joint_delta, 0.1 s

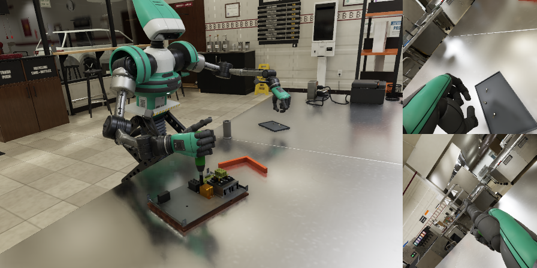R joints 23 36 18 72 120 -47 2, 618 -433 204, 49 87 6, 86 -50 11, 0, tips 66 95 80, 22 43 76, 5 41 74, -12 40 73, -29 45 75. L joints 56 61 -49 88 78 -54 -13, 589 315 68, 0 0 -100, -86 50 0, 4, tips 17 -34 107, 18 -61 108, 6 -44 74, -10 -41 66, -21 -39 60. Torso joints 210. Base. Camera 1034 -1159 484, -51 80 -32, 85 52 -6

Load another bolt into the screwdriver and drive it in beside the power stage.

R499500500501500501502500t499500500i500502497m500501496r500501497l500500499 L500500500500500500500499t500499500i500500500m500500500r500500499l500500500 B500500500
